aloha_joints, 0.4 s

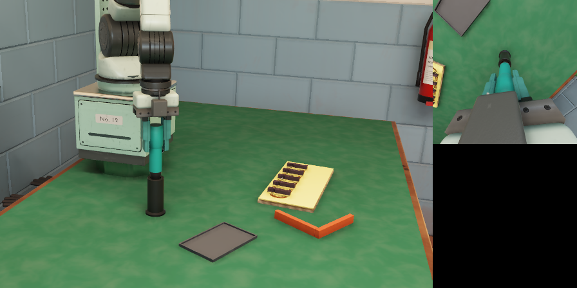R joints 49 25 -6 140 10 15 -7, 179 -282 170, 0 0 -100, -84 -54 0, 34. Camera 577 -1385 552, -21 93 -31, 97 24 4
[0.860, 0.436, -0.105, 2.445, 0.181, 0.265, -0.131, 0.36]

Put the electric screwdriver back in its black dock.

[0.868, 0.451, -0.098, 2.444, 0.186, 0.250, -0.136, 0.00]
